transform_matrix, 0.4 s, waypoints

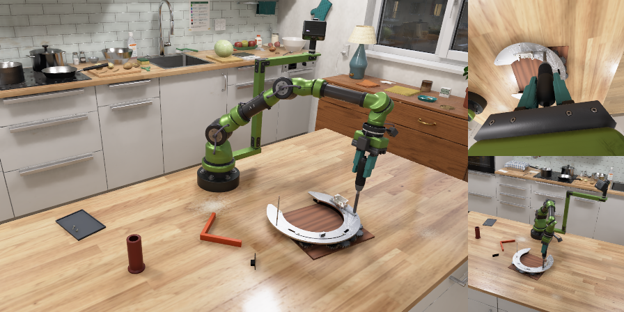R 497 204 202, -1 -15 -99, 100 -2 0, 31. Camera 1101 -796 747, -71 56 -42, 61 79 3
matrix: 0.018 1.000 -0.006 0.497 0.989 -0.018 -0.149 0.204 -0.149 -0.003 -0.989 0.202; gripper: 0.031

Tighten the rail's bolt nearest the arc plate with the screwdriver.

matrix: 0.018 1.000 -0.007 0.497 0.988 -0.019 -0.151 0.204 -0.152 -0.004 -0.988 0.196; gripper: 0.000
